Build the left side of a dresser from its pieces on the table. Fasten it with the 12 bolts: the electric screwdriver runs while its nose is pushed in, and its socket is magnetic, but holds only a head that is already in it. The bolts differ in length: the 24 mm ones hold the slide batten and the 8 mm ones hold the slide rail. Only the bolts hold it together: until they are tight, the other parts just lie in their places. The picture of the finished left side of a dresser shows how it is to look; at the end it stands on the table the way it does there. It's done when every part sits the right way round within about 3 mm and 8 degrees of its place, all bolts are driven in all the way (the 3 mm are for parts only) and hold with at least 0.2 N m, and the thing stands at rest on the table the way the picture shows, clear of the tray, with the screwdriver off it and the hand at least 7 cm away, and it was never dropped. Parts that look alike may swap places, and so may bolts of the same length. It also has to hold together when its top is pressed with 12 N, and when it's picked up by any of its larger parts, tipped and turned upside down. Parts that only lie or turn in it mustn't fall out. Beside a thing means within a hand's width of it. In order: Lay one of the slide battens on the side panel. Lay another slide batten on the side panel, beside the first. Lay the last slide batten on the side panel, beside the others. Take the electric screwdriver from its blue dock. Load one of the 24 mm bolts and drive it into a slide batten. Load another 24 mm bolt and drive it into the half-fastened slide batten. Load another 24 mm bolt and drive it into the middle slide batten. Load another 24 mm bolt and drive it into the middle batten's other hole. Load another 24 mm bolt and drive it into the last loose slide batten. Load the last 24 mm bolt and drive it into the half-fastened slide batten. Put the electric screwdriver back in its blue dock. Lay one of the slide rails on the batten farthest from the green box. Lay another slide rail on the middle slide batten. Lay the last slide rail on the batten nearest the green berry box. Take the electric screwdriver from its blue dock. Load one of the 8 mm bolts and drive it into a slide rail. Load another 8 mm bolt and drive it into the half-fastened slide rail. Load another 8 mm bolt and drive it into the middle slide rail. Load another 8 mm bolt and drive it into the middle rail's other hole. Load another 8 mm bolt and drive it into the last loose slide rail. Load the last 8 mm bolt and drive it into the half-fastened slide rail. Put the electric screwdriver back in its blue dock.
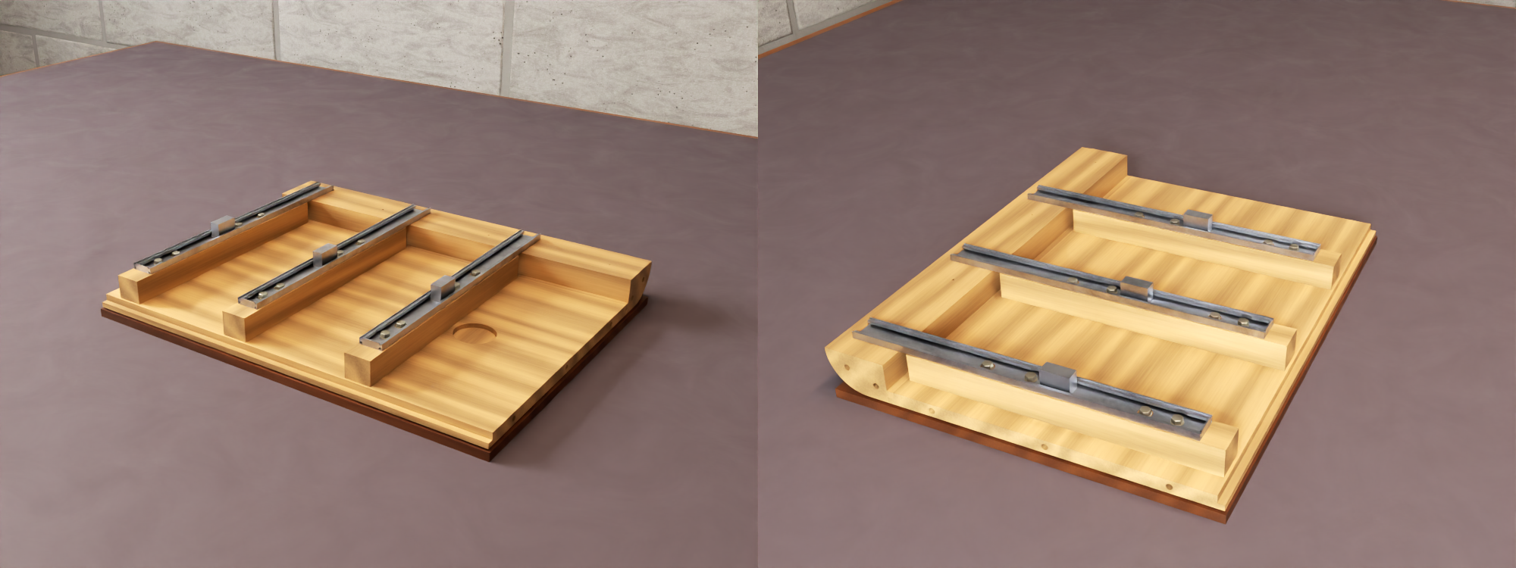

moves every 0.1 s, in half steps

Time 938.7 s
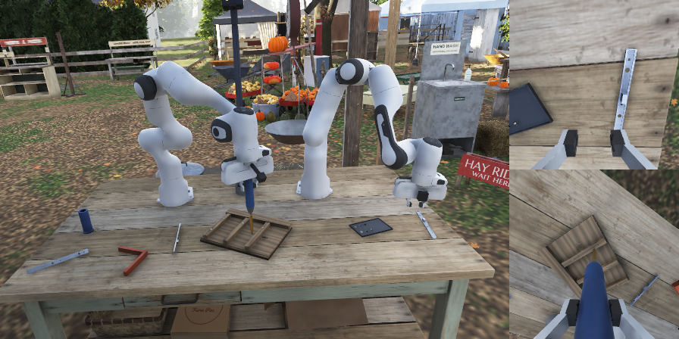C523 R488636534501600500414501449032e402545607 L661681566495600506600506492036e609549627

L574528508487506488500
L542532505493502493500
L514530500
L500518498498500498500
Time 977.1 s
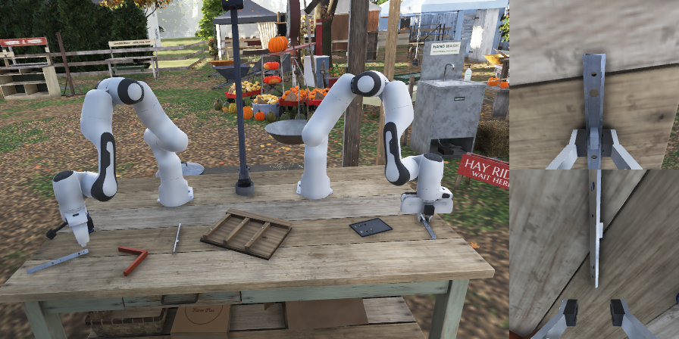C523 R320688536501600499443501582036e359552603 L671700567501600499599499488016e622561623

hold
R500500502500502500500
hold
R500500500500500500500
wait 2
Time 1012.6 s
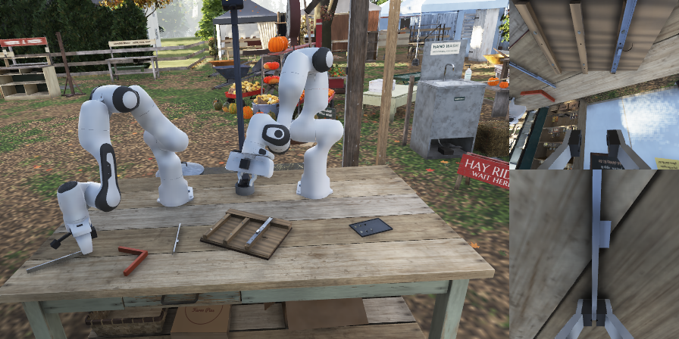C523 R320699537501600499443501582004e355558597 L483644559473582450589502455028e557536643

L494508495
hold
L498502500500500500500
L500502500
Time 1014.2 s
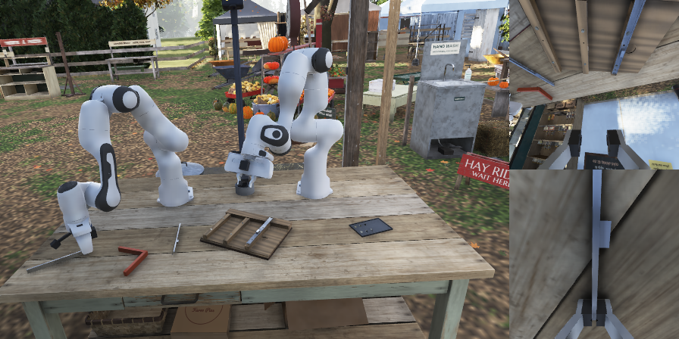C523 R320699537501600499443501582004e355558597 L482645559473582450590504457028e556536641

R512458499500504500500
R532442498500512500500
R559436495500520500500
R577442495500526500500
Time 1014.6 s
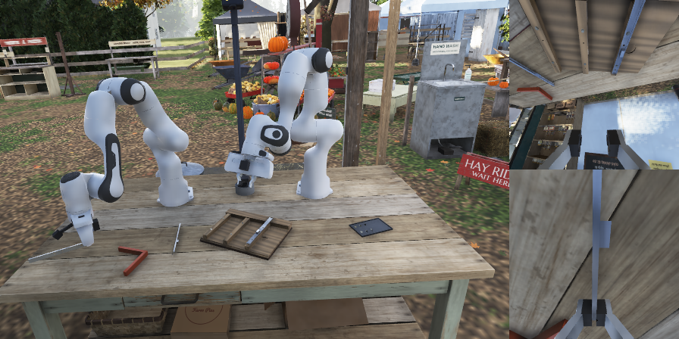C523 R327688536500600498450502587004e362551603 L482645559473582450590504457028e556536641

R589450494502528498500
R593454492502532498500
R595456493499534492500
R597458495496536483500
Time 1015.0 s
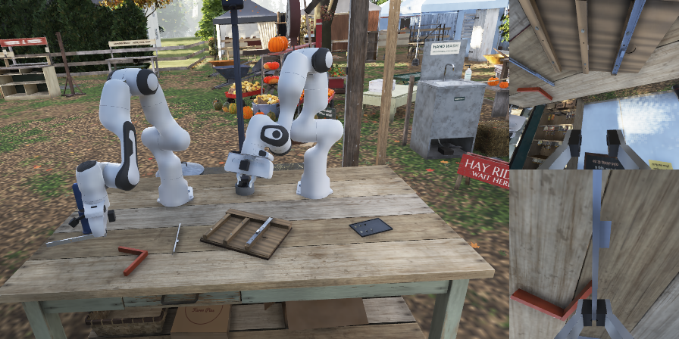C523 R346678535502600498473503596004e374544610 L482645559473582450590504457028e556536641

R597458495495538475500
R598458491493540471500
R600460491494540465500
R602458491496542461500
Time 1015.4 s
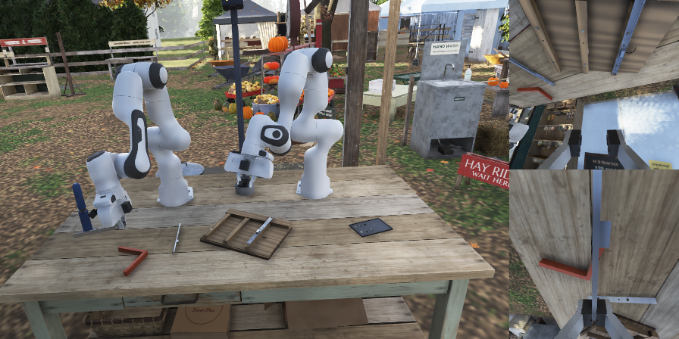C523 R367669534520597490504510599004e381539619 L482645559473582450590504457028e556536641

R601458493497542457500
R599460493499540456500
R599464493501540452500
R599464493504538450500
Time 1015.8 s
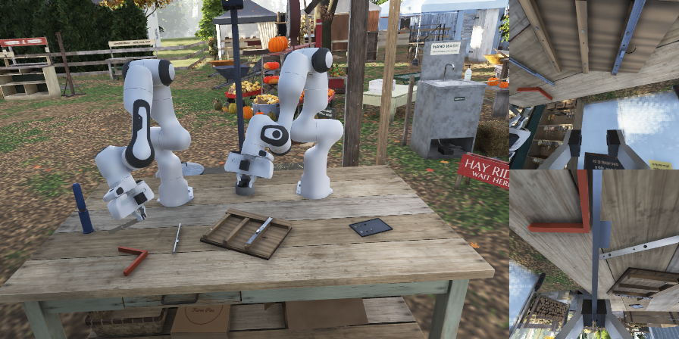C523 R388661533545587479537504593004e386537625 L482645559473582450590504457028e556536641

R601464493506536450500
R601466493508534449500
R601470493508532447500
R603472494510530447500
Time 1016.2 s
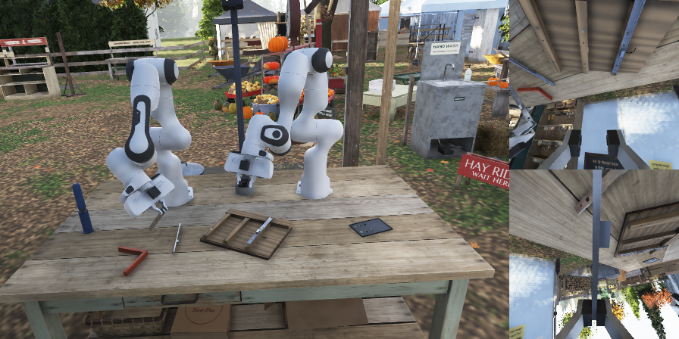C523 R410654532566568468558481579004e389537628 L482645559473582450590504457028e556536641

R605474494512526447500
R605476496514522447500
R603480496514520447500
R605482498514516449500
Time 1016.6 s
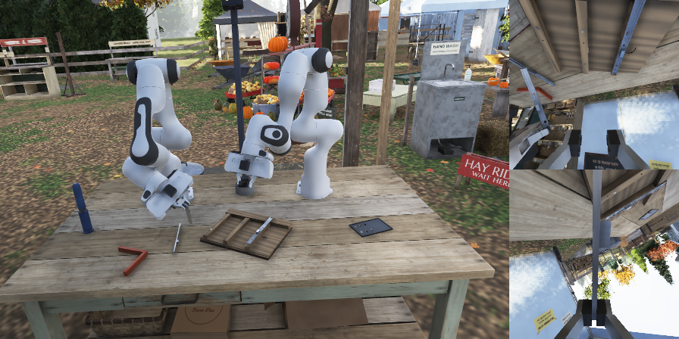C523 R432649531581543461558451565004e391537626 L482645559473582450590504457028e556536641

R605484500514514451500
R605484500513510453500
R603484500511508457500
R599484501510506461500
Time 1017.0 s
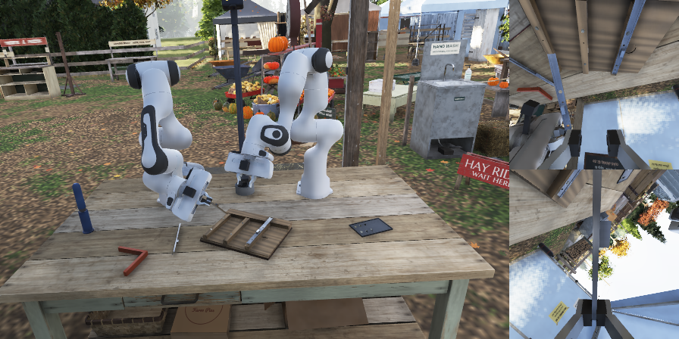C523 R452646531588522457544430555004e393539618 L482645559473582450590504457028e556536641

R586482504510504469500
R568480504507502477500
R546480505504500486500
R529480509503500492500
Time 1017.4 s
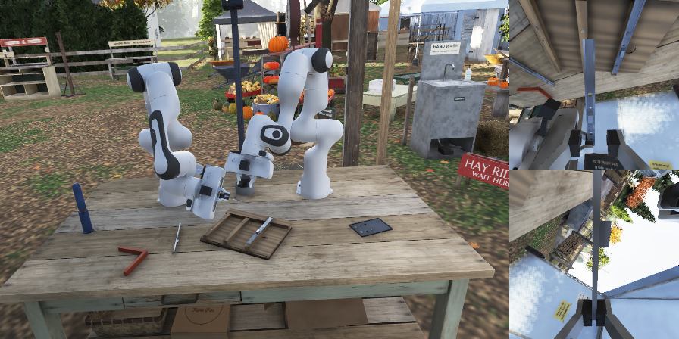C523 R470642532590506456529418550004e395541614 L482645559473582450590504457028e556536641

R513484510
R505492507
hold
hold
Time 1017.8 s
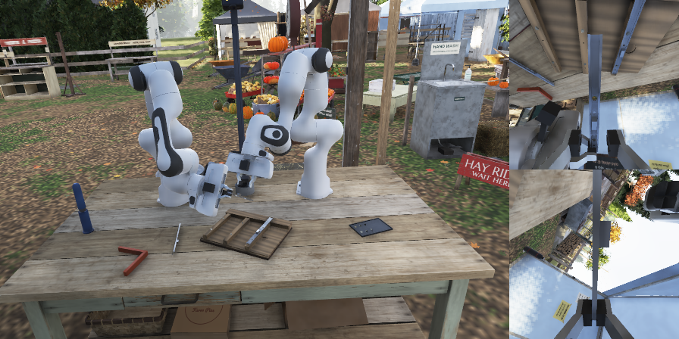C523 R471640534590505456528418549004e396540617 L482645559473582450590504457028e556536641

hold
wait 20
L498502498
L495518491500500498500
L492532483
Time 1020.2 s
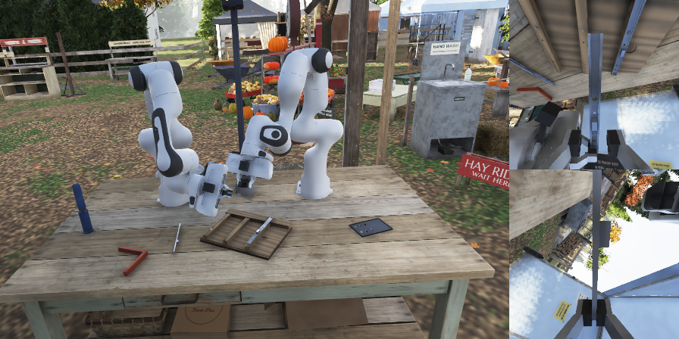C523 R471640534590505456528418549004e396540617 L482646558473582450590503457028e556536639

L490536479502500498500
L490530481
L493524487
L495516491
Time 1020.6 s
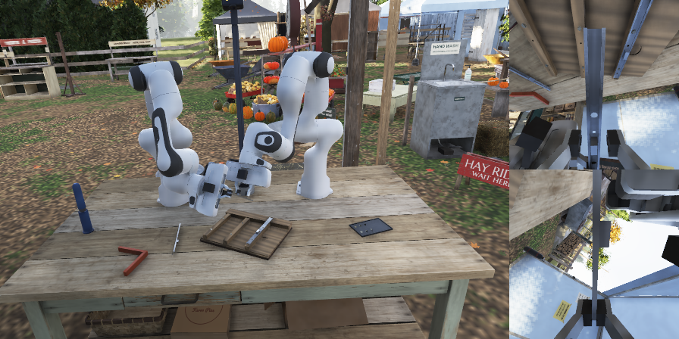C523 R471640534590505456528418549004e396540617 L480652554474583450590503457028e555538627

L498510496
L500506498
hold
L498502498
